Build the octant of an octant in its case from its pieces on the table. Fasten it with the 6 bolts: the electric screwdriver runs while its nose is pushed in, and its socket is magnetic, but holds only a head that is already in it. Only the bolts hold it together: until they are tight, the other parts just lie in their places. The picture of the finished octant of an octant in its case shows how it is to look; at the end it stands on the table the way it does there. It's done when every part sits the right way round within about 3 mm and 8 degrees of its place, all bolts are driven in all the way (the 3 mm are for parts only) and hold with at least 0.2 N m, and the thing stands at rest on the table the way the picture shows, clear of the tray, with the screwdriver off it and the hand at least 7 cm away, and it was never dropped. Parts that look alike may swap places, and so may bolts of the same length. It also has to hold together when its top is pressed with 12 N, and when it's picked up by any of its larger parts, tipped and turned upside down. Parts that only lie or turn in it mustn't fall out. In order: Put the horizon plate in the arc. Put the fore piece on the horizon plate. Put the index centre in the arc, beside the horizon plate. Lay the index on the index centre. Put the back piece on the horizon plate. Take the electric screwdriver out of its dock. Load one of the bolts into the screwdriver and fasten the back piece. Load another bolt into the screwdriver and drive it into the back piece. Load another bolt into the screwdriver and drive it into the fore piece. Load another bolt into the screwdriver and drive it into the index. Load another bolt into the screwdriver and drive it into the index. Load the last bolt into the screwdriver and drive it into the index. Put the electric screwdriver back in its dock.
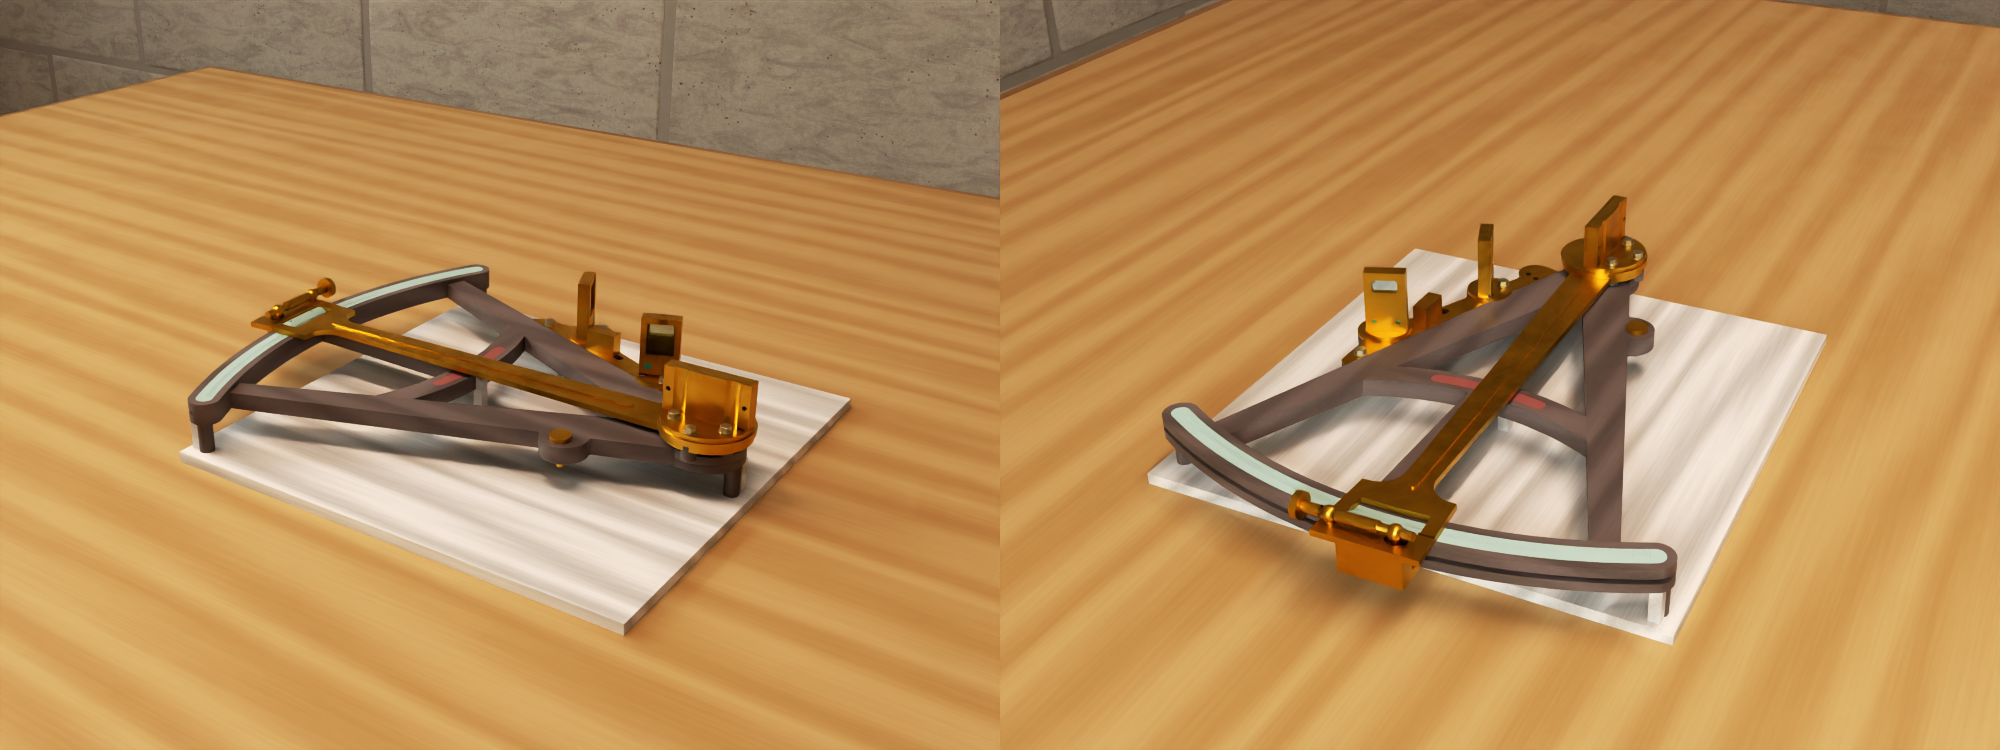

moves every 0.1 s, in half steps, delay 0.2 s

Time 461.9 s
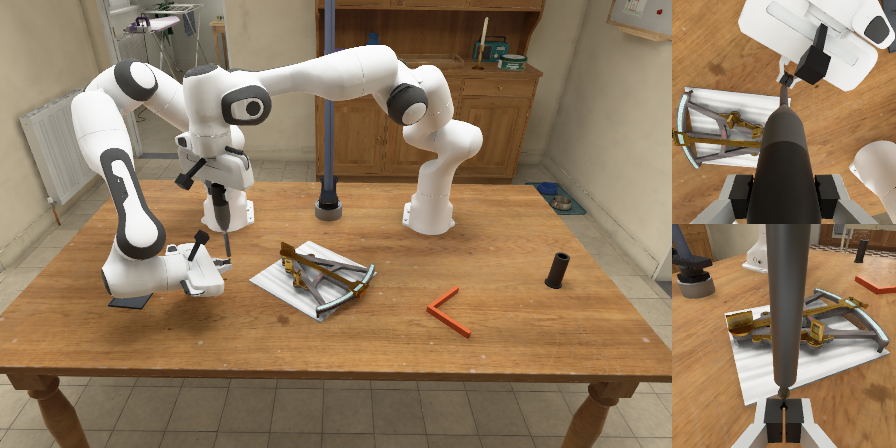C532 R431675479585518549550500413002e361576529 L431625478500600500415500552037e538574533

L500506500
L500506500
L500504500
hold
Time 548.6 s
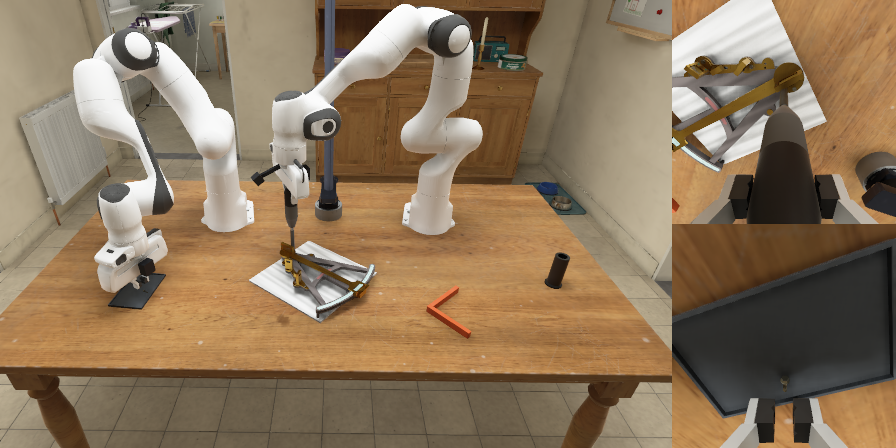C532 R365698484500600500543500590011e355561558 L468649521498600498458501591037e566543566

hold
hold
hold
hold
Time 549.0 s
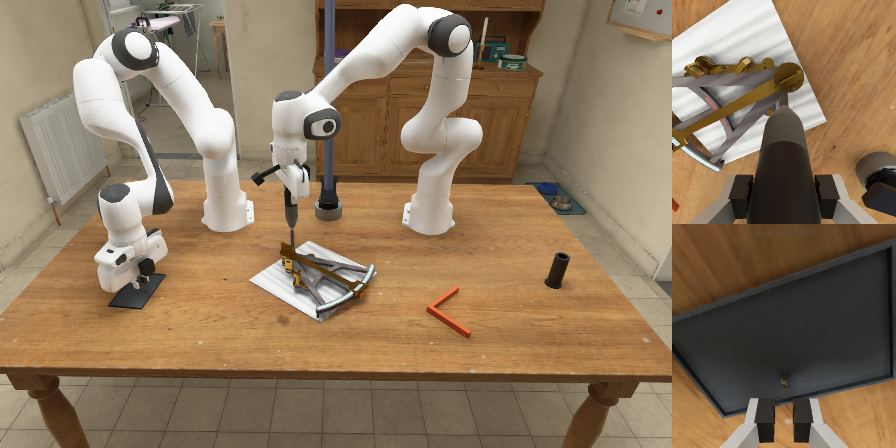C532 R365698484500600500543500591011e355561558 L468649521498600498458501591037e566543566

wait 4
L500504500
L500506500
L500506500
hold
hold
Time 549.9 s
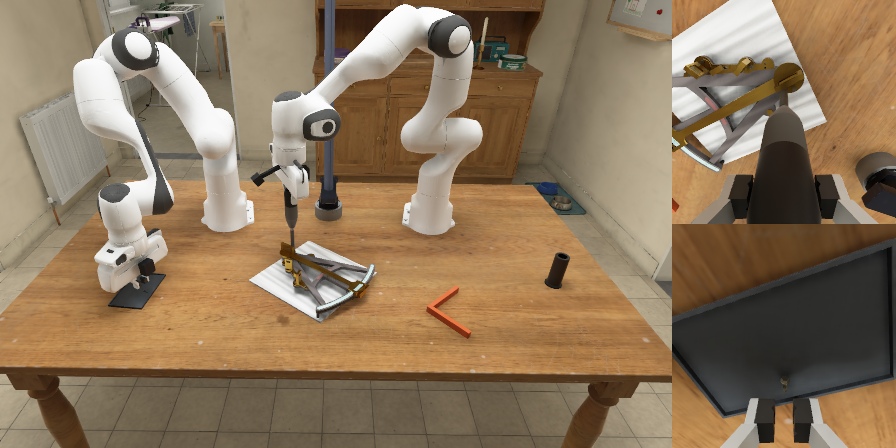C532 R365698484500600500543500591011e355561558 L468649521498600498458501591037e566544565

hold
hold
L502508500
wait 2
L500506500
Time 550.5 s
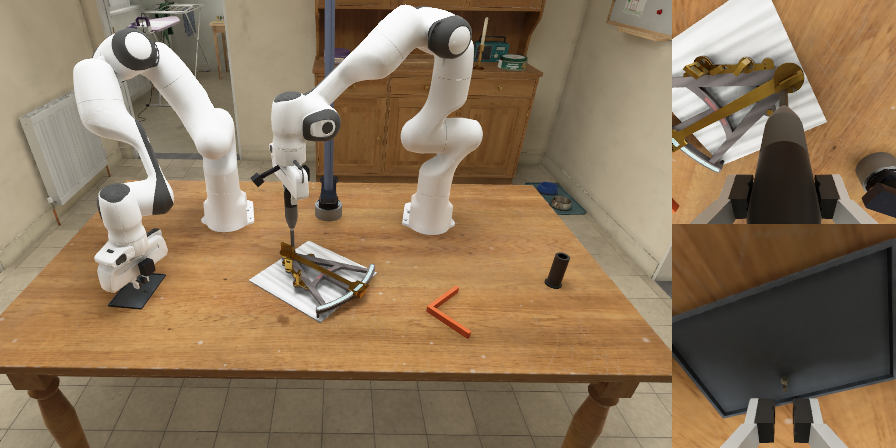C532 R365698484500600500543500591011e355561558 L468649521498600498458501591037e566544565

L500508500
hold
L502508500
hold
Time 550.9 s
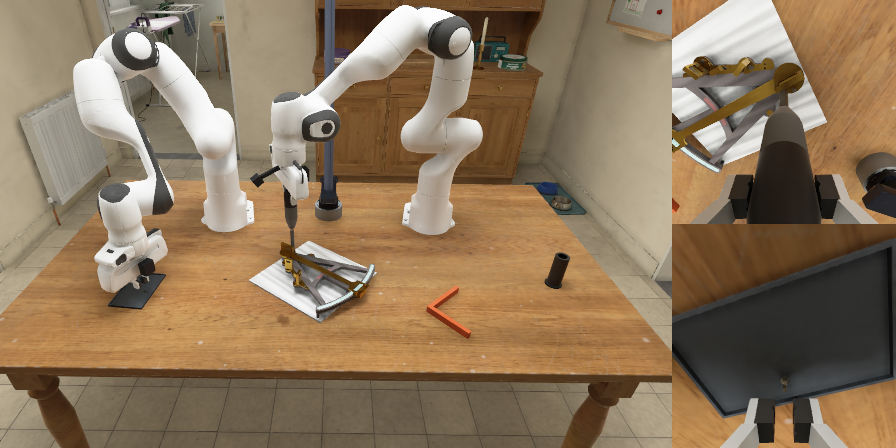C532 R365698484500600500543500591011e355561558 L468650521498600498458501591037e566544564

L502508500
hold
L502508500
hold
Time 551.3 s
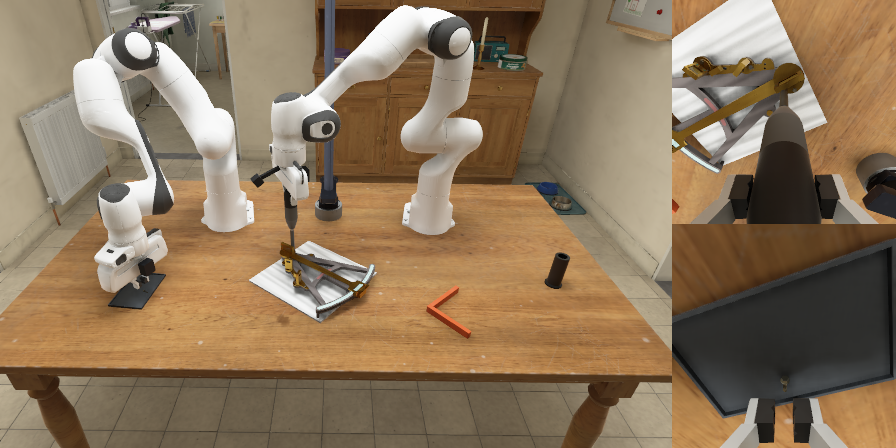C532 R365698484500600500543500591011e355561558 L468650521498600498458501591037e566544564

L502508500
hold
L502508500
hold
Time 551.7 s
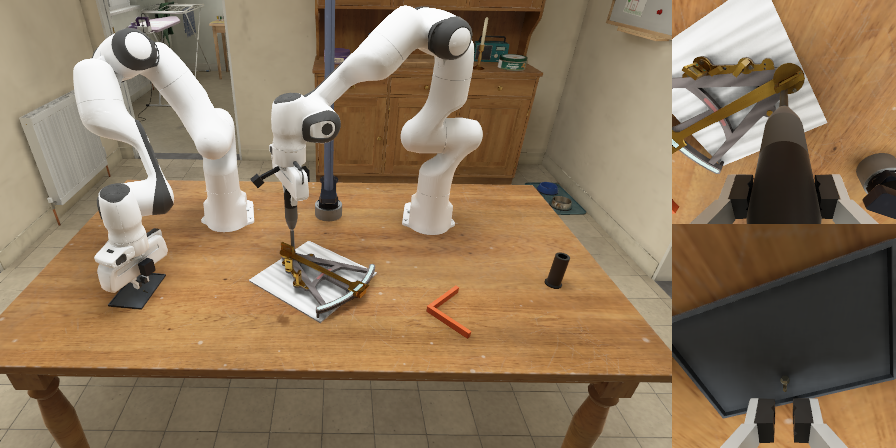C532 R365698484500600500543500591011e355561558 L468650521498600498458501591037e566544564

hold
L502508500
hold
hold
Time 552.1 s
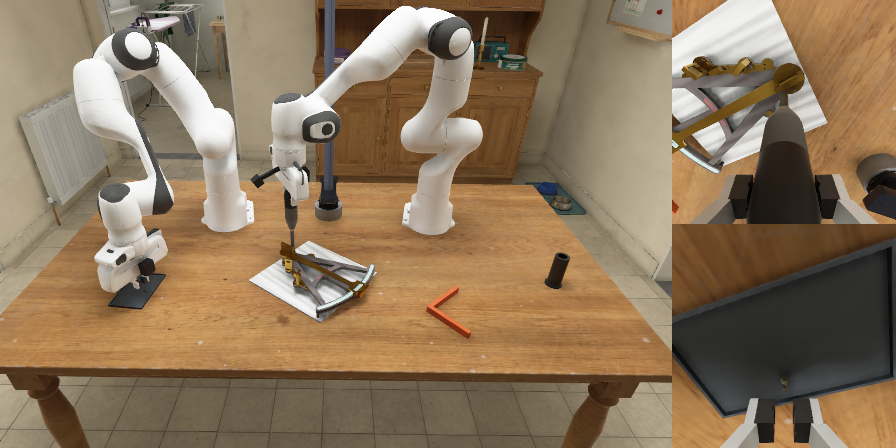C532 R365698484500600500543500591011e355561558 L468650521498600498458501591037e566544564

hold
hold
L502508500
hold
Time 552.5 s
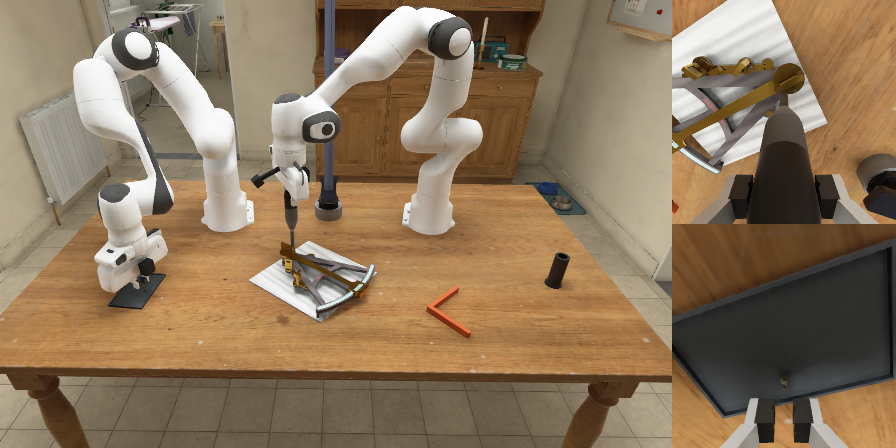C532 R365698484500600500543500591011e355561558 L468650521498600498458501591037e566544563

hold
hold
R500508500
R502524502
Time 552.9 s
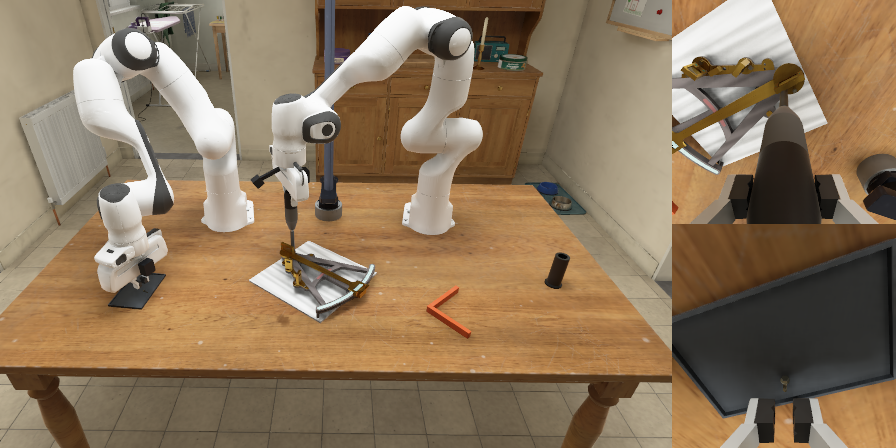C532 R365698484500600500543500591011e355561558 L468651521498600498458501591037e566544563

R504532502500502500500 L500508500
R502524502
R500514500
R500510500
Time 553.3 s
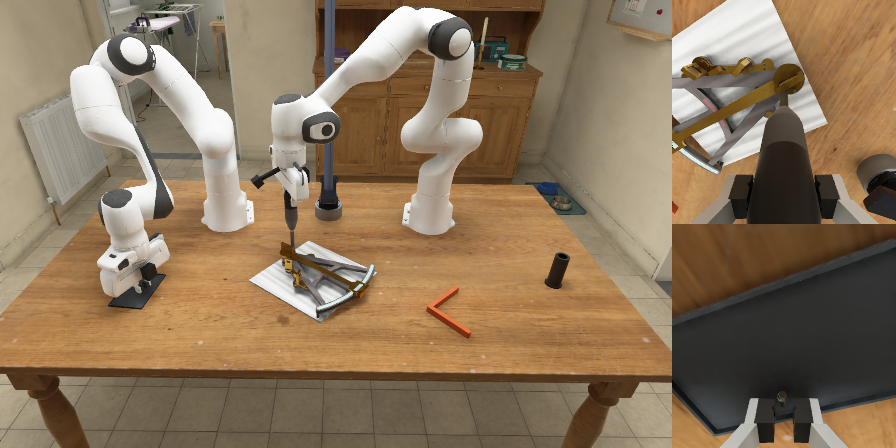C532 R366702485500600500543500590011e353564556 L468651521498600498458501591037e566544563

R500508498
hold
R500502500 L502508500
hold
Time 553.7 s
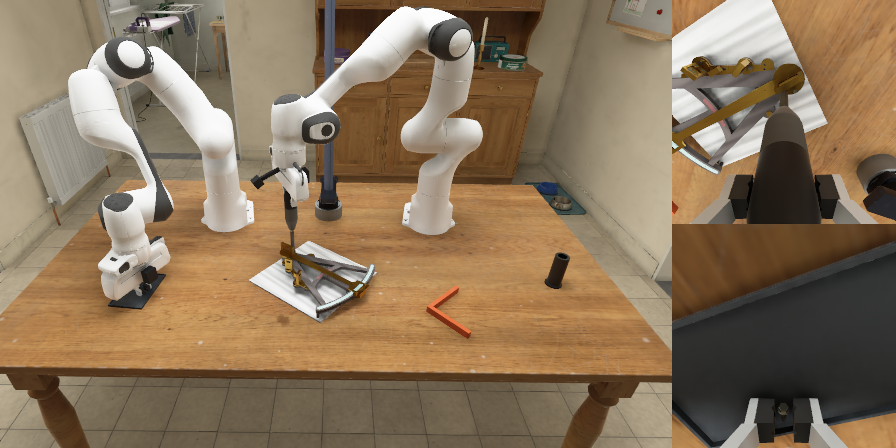C532 R366704484500600500543500590011e352565554 L468651521498600498458501591037e566544563

hold
hold
hold
L500508502
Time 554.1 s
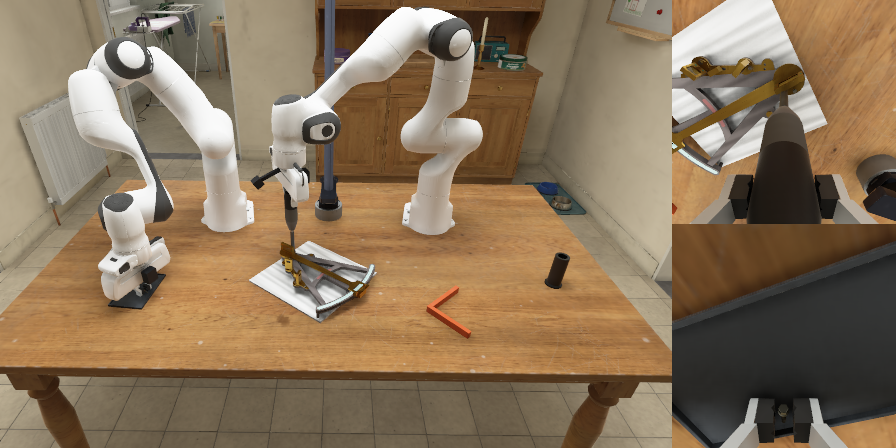C532 R366705484500600500543500590011e351565554 L468651521498600498458501591037e566544562

hold
L502508500
hold
hold
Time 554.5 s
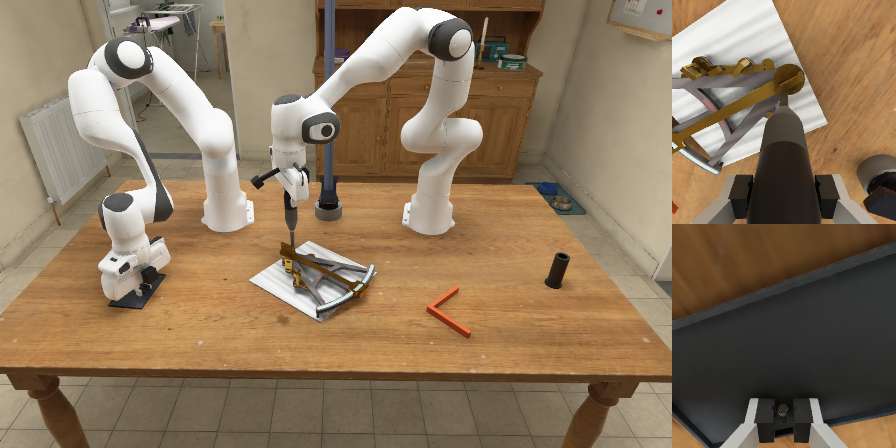C532 R366705484500600500543500590011e351565554 L468651521498600498458501591037e566544562

R500500500500500500495
hold
hold
hold
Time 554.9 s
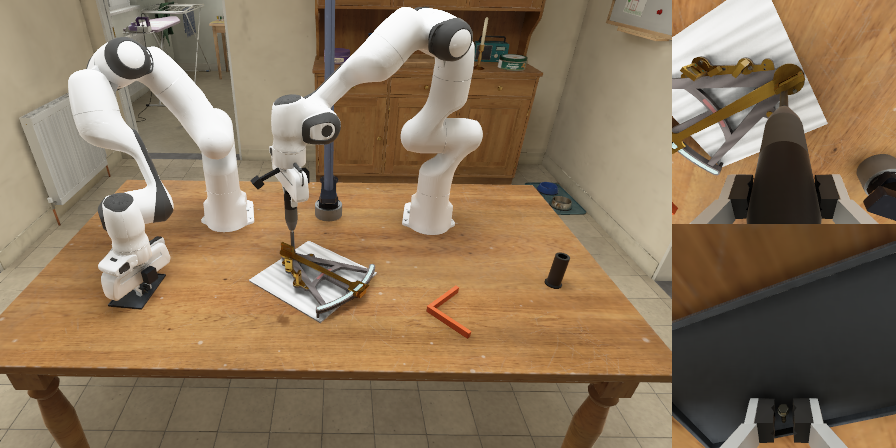C532 R366705484500600500543500590008e351565554 L468651521498600498458501591037e566544562

hold
R500500500500500500497
hold
hold
hold
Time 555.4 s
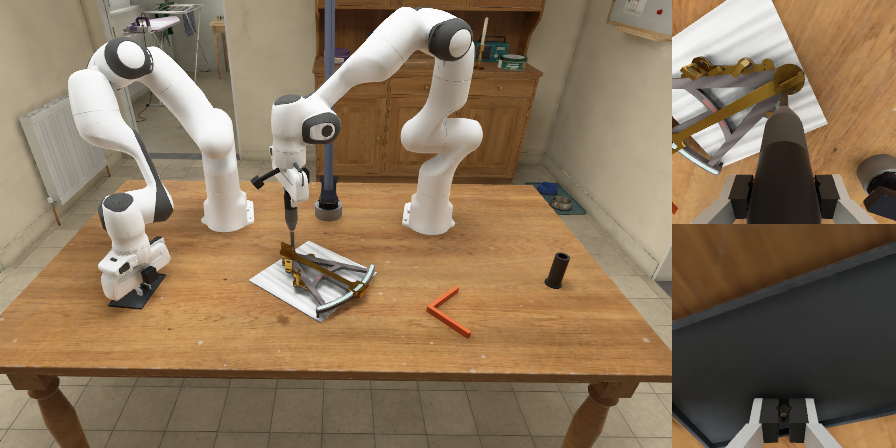C532 R366705484500600500543500590006e351565554 L468651521498600498458501591037e566544562

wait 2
R498500500
R492490500
R486478501
R484484503
R484500505
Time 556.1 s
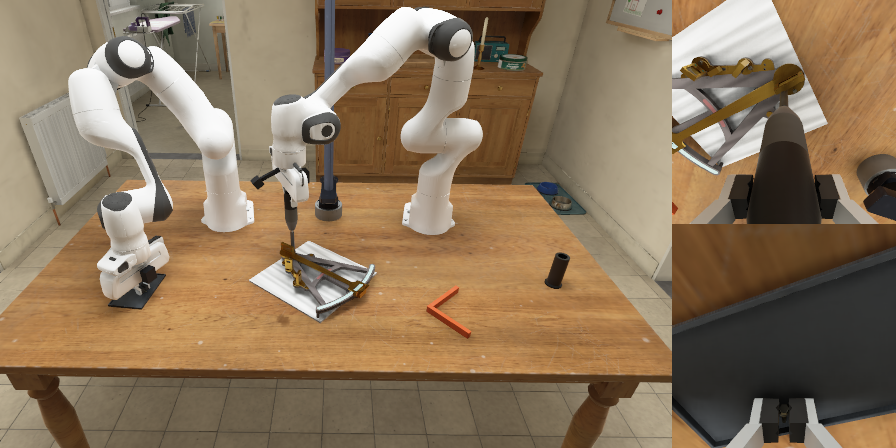C532 R365703484500600500543500590006e352565555 L468651521498600498458501591037e566544562

R488512503
R492512500
R500510500
R500506500
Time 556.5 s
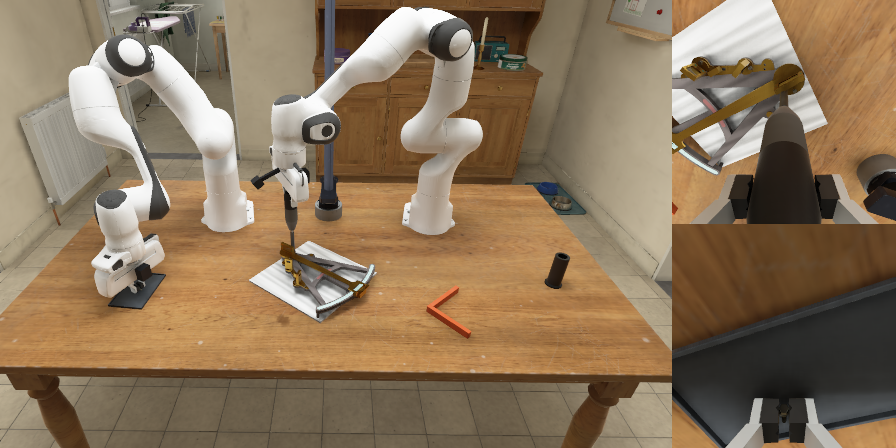C532 R362703485500600500543500590006e352564556 L468651521498600498458501591037e566544562

R502504500
hold
R500502500
hold
